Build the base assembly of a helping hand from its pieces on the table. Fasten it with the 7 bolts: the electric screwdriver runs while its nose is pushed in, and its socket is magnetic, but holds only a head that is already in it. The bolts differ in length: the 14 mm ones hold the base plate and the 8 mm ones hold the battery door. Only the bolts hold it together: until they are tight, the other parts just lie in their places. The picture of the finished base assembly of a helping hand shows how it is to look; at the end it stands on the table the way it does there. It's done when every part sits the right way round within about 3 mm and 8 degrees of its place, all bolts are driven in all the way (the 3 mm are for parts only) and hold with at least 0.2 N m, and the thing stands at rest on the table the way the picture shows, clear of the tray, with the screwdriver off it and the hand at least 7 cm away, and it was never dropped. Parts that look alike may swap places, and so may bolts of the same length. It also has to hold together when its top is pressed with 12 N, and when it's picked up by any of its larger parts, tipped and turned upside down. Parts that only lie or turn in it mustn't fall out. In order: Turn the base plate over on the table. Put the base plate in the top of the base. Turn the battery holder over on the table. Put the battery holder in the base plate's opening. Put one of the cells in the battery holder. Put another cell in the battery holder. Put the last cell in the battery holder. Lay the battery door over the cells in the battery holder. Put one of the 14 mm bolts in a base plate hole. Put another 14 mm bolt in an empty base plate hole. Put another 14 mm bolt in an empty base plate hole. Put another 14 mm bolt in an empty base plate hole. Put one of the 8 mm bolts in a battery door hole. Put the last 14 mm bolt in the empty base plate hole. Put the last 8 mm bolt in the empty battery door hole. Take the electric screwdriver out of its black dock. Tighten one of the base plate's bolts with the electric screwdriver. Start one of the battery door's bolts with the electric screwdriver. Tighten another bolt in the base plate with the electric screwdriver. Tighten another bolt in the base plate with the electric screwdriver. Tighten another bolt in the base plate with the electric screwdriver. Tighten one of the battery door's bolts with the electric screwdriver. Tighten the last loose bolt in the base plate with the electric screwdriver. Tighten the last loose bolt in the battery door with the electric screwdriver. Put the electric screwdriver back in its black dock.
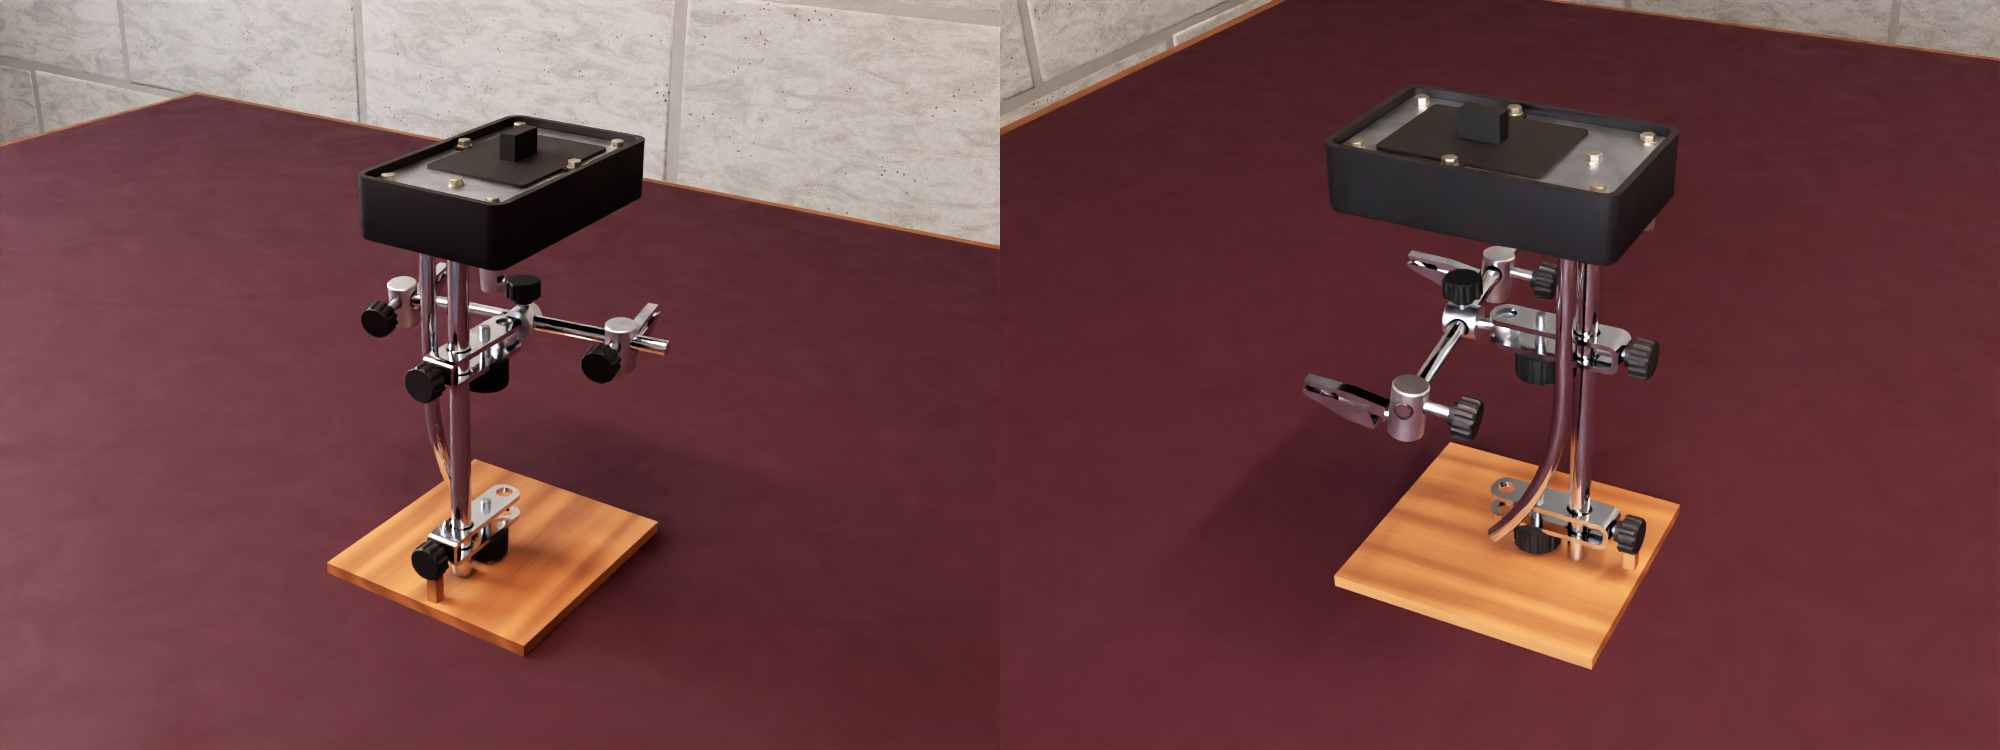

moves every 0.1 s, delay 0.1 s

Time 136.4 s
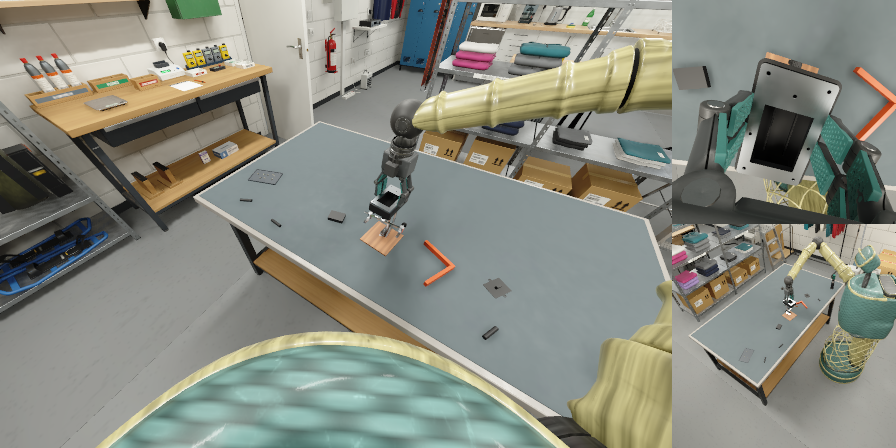C548 R544615386500600500574500433069e633515317 E503548

hold
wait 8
Re438424487
hold
hold
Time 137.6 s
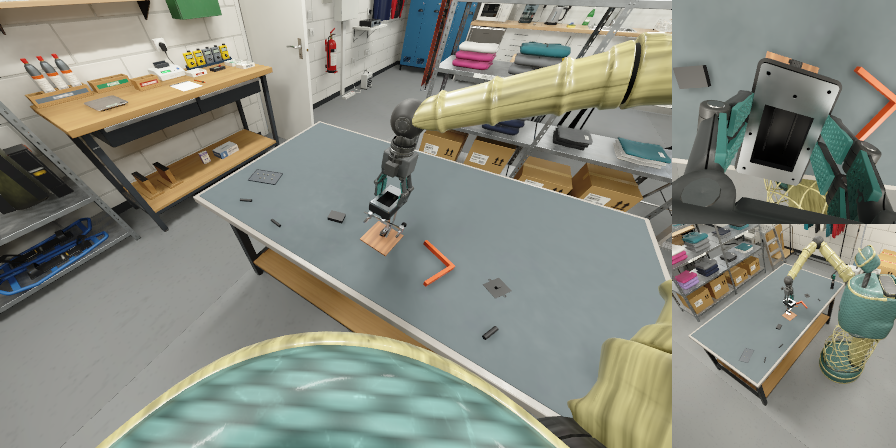C548 R543615386499600500575500434069e627507316 E503548

hold
hold
hold
hold
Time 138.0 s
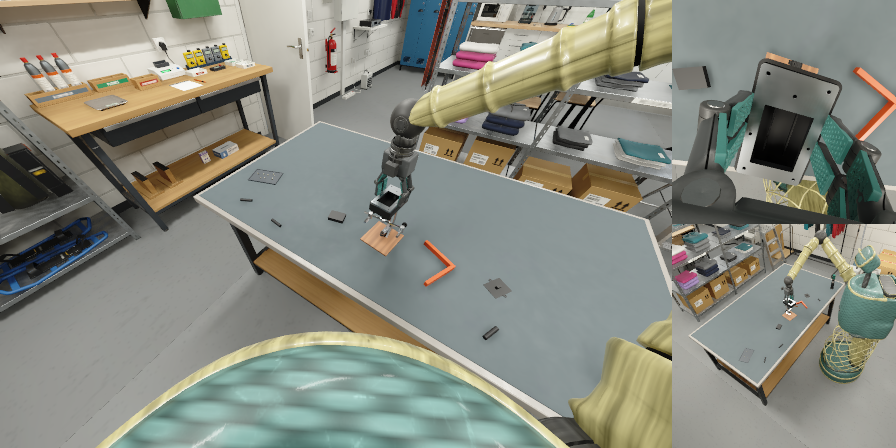C548 R544615386500600500575500433069e618496313 E503548

hold
hold
hold
hold
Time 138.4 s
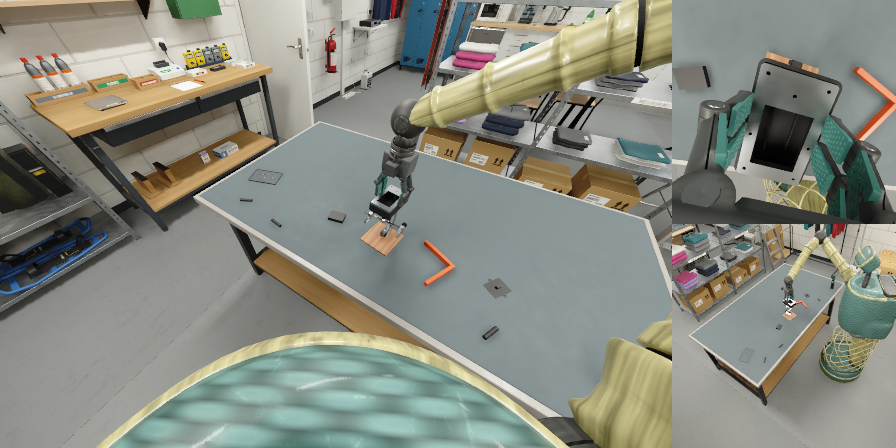C548 R544615386500600500575500433069e618496314 E503548

hold
hold
hold
hold
hold
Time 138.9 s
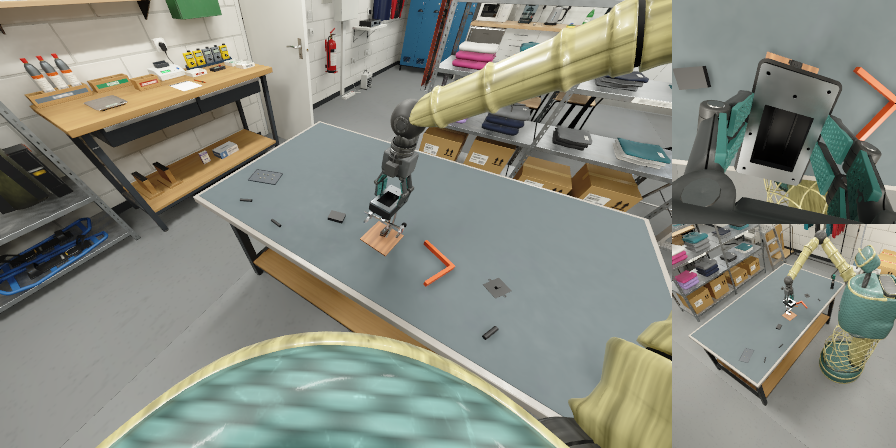C548 R544615386500600500574500433069e618496314 E503548

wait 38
R499500500500500500504
hold
R499501500500500500514
hold
R500500500500500500490
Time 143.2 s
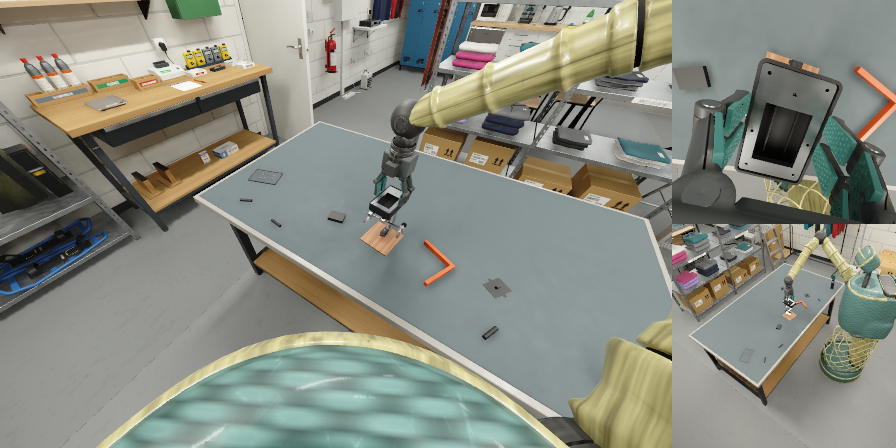C548 R544616386500600500574500433083e618496314 E503548

hold
hold
hold
R499500500500500500506
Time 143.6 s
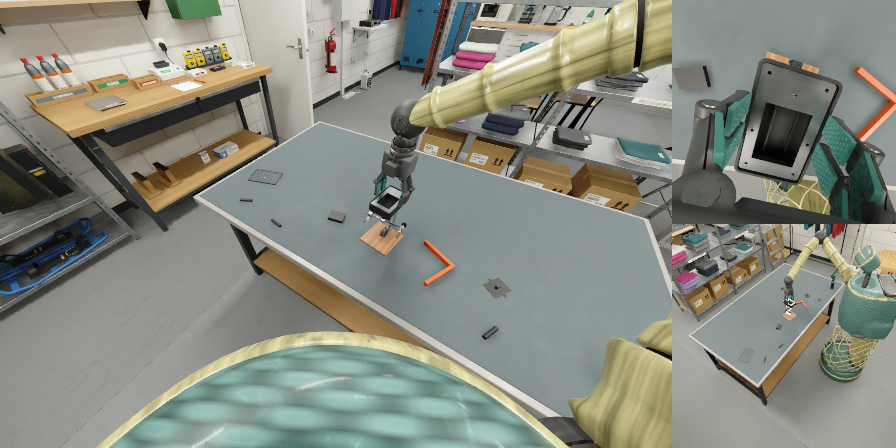C548 R544616386500600500574500433073e618496314 E503548

hold
hold
hold
hold
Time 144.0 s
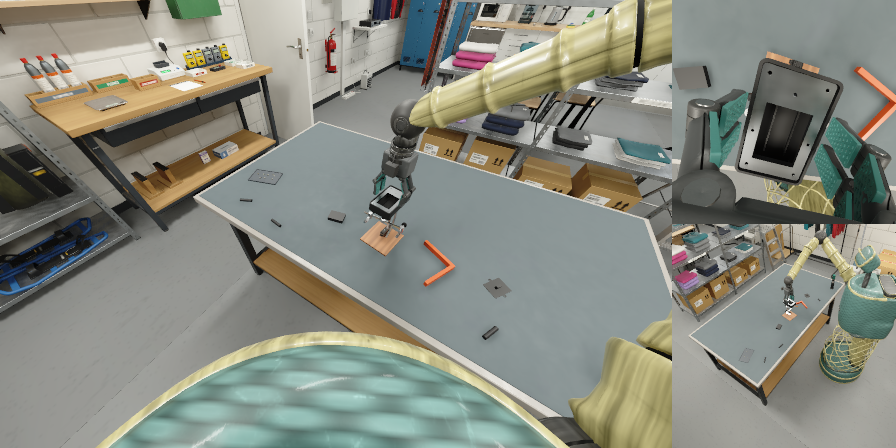C548 R544616386500600500574500433079e618496314 E503548

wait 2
R500499500
R500496500500500500504
R500490499
R500487499500500500517
R499486500
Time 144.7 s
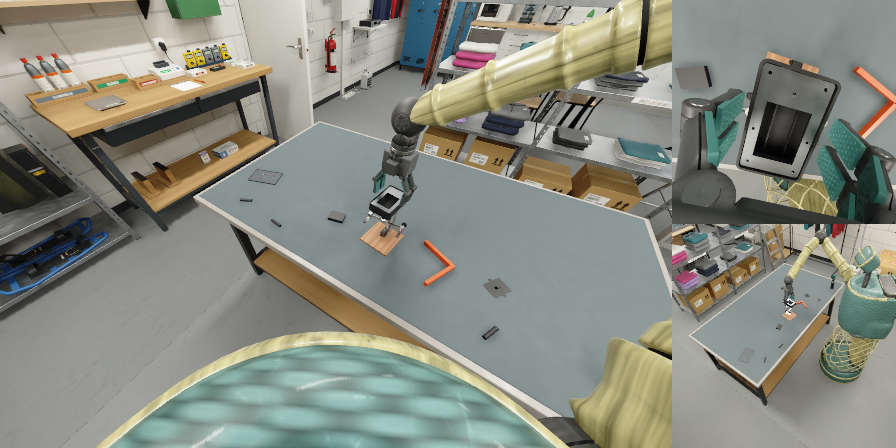C548 R544614386500600500574500433083e618495313 E503548

R499489501
R500494500
hold
hold
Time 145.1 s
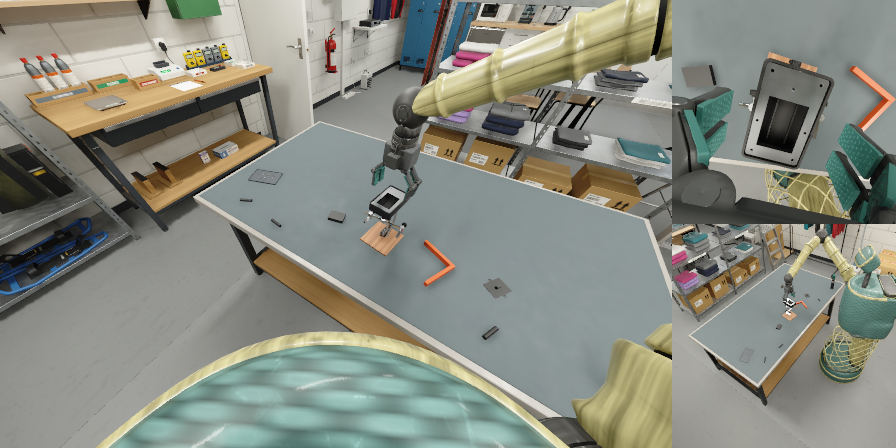C548 R544609386500600500574500433100e619494311 E503548

hold
hold
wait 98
R499500500e508509503
Re516518505
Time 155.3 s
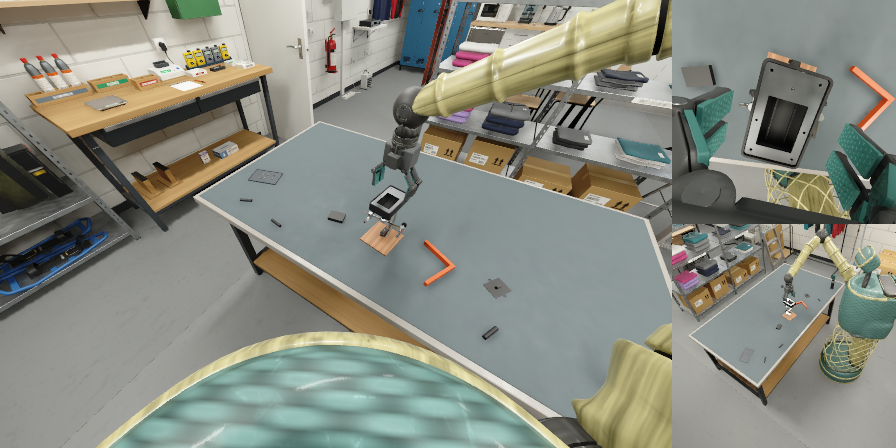C548 R544609386500600500574500433100e619494311 E503548

Re518520505
Re512514503
hold
hold
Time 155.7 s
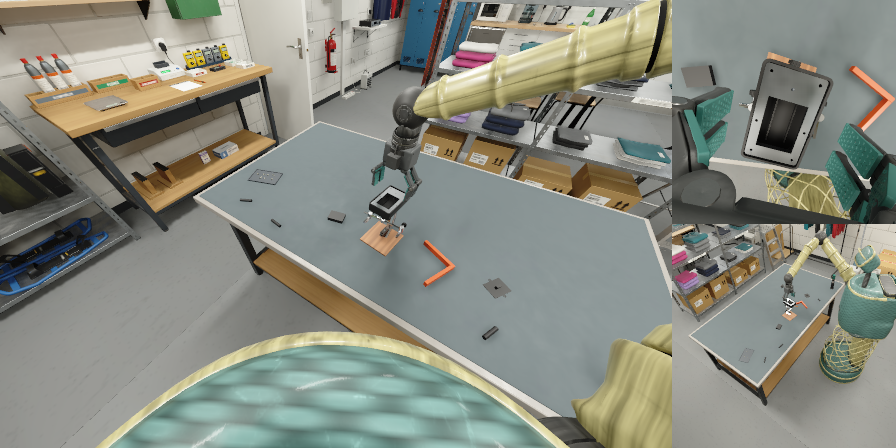C548 R544609386500600500574500433100e625501312 E503548

hold
hold
hold
hold
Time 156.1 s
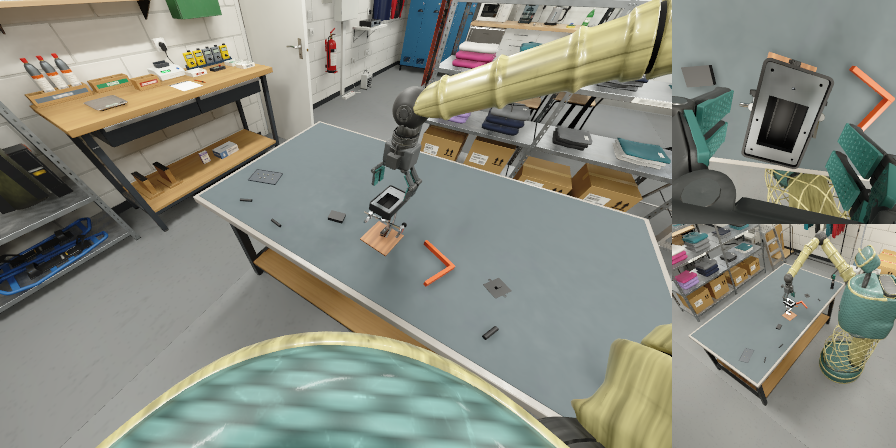C548 R544609386500600500574500433100e625501313 E503548

hold
hold
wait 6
R498496502501499499500
R494491506502498498500
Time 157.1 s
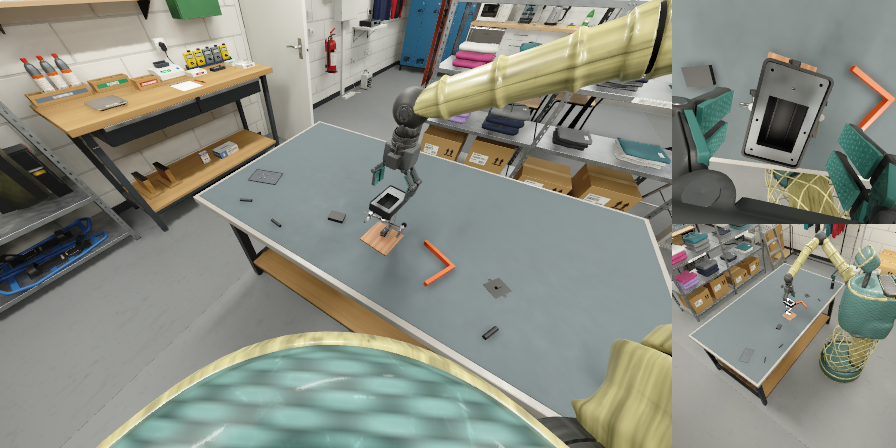C548 R544609386500600501575500434100e625500313 E503548

R485490515504497497500
R474491526506496495500
R467492534508496493500e457491522
R464492537509495492505
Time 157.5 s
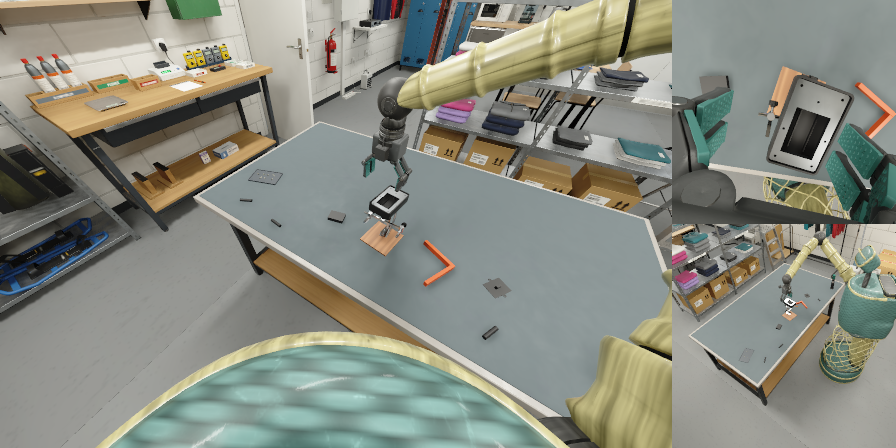C548 R536605394506600507578500437100e616497316 E503548

R464493535510494492500
R463495532512494493500
R464506525513494492497e451493514
R467521518514493492500
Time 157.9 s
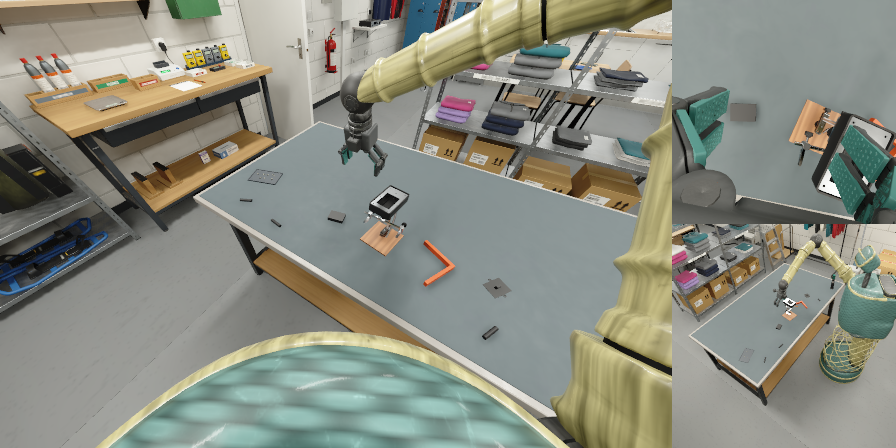C548 R521603409516596523583500444105e595493325 E503548

R473534508514493492500
R479541497512494493500e455499509
R483545491511494495500
R485547490511494495500e458507511
